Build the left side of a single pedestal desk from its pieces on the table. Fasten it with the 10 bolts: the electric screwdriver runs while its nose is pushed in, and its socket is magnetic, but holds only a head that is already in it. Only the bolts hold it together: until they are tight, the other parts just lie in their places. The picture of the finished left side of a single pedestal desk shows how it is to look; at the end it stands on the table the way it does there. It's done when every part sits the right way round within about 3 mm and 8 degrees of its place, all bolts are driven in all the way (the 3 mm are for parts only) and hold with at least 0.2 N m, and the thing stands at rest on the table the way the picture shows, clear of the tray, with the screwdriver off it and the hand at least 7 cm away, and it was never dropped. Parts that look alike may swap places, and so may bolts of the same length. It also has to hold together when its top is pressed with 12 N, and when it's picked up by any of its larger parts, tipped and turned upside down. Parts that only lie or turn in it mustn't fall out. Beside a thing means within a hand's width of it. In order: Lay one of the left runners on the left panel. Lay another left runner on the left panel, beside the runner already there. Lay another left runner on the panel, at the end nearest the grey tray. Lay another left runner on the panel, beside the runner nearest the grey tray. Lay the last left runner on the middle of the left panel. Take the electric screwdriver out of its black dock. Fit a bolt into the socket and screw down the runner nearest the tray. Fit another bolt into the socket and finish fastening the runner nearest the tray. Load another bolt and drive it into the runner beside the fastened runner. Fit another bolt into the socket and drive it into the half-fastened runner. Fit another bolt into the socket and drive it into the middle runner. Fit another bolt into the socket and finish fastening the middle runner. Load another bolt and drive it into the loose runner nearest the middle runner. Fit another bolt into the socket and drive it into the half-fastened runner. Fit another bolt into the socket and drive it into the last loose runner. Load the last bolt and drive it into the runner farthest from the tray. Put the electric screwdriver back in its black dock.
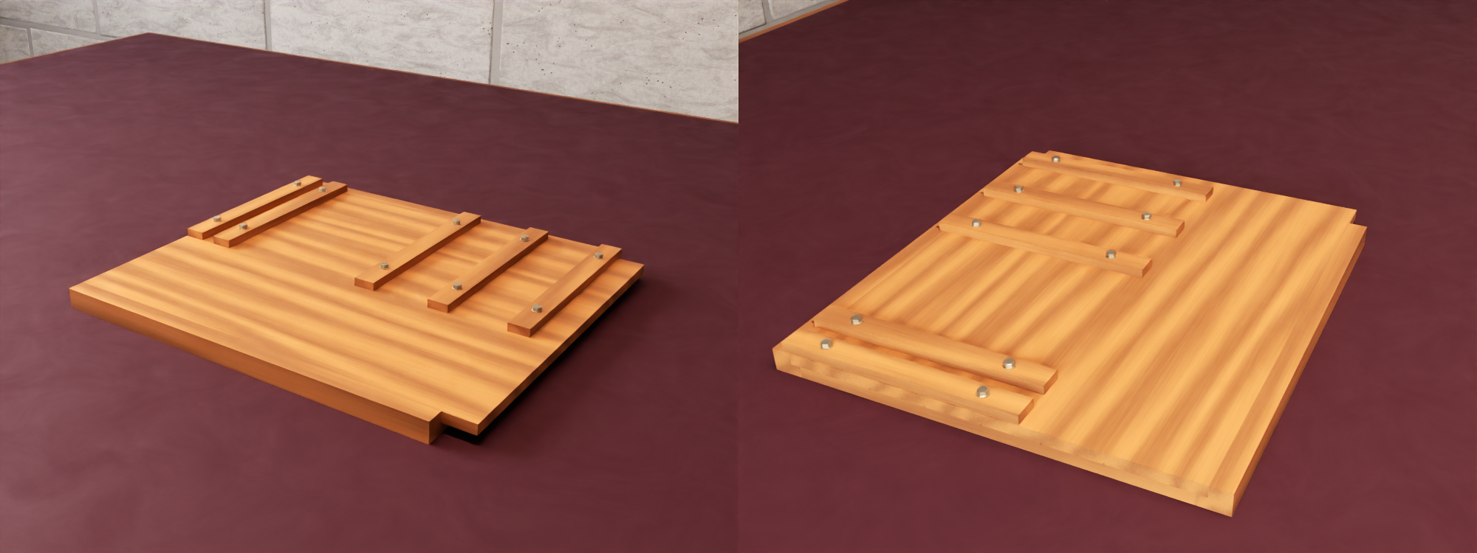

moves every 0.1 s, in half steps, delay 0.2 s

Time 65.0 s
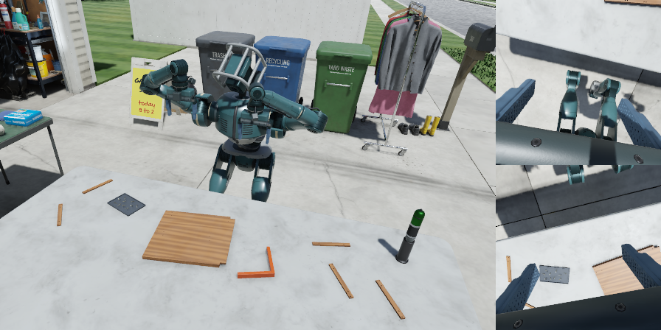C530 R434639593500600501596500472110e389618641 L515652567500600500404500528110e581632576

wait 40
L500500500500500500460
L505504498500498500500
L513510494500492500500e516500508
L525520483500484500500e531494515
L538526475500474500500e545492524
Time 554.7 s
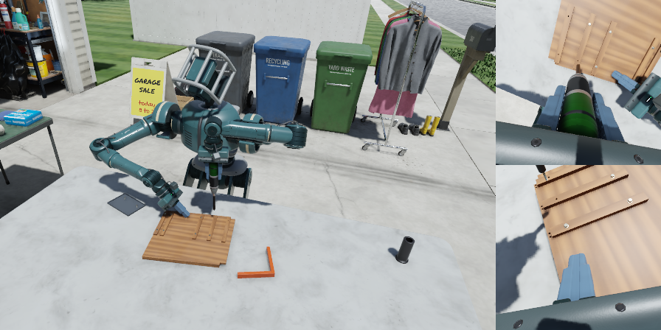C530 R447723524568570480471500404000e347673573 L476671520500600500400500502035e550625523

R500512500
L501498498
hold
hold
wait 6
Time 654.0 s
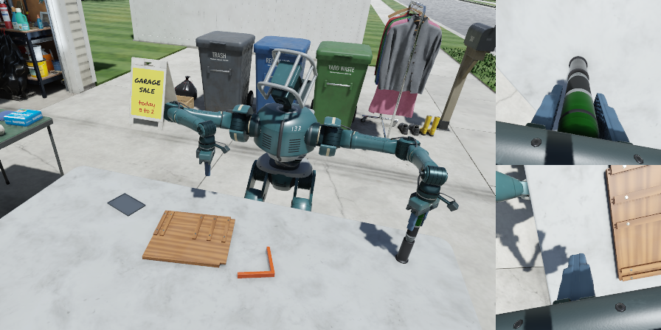C530 R466688551501600500489500401000e421640610 L661688475500600500413500451052e673646549

hold
L500498500
L500494500
L501484498
L503472499
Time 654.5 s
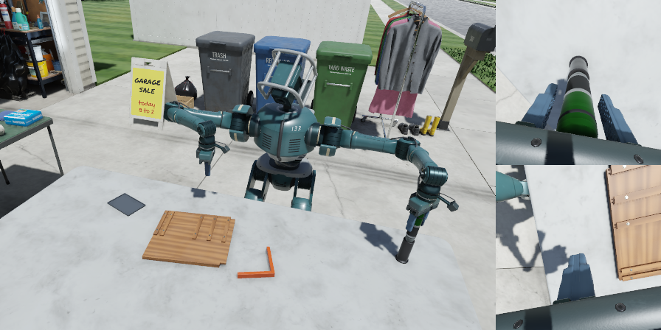C530 R466688551501600500489500401000e421640610 L661688475500600500413500451056e673646548

L503458499
L501442498
L498432499e487470489
L497430503
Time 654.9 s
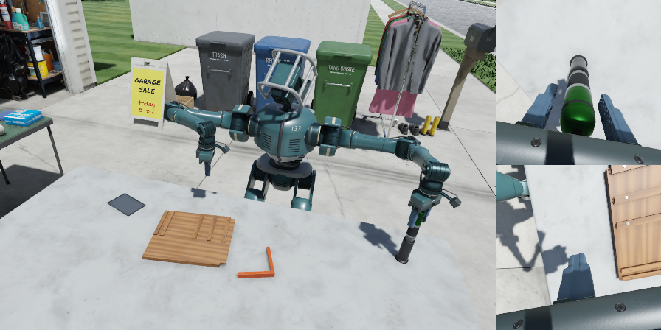C530 R466688551501600500489500401000e421640610 L661681475500600500413500451056e672644547

L490432511
L479444524
L469458534
L464476543
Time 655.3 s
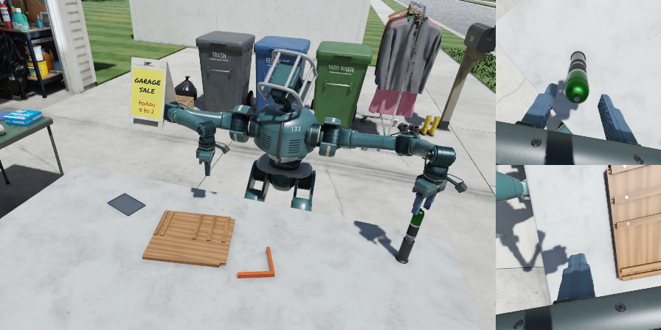C530 R466688551501600500489500401000e421641610 L660666477500600500413500451056e670639546

L465490541
L473498529e510500514
L483500518502500501500
L493500508
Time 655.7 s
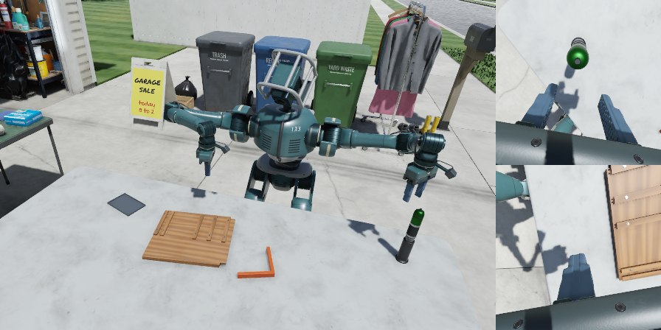C530 R466688551501600500489500401000e421640610 L652661485500600499413500451056e673640550

hold
hold
hold
hold
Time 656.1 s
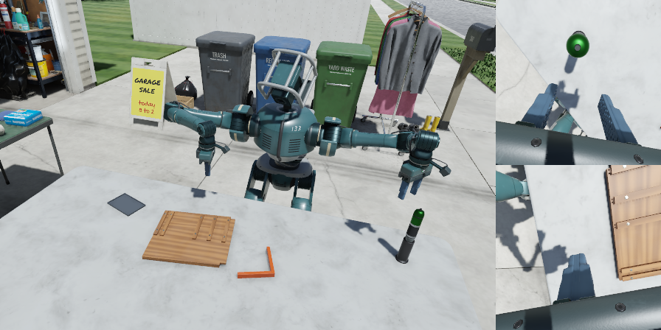C530 R466688551501600500489500401000e421640610 L651661486500600500413500451056e673639550

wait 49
R500500500500500500540
R500500500500500500540
R500500500500500500540
R500500500500500500540
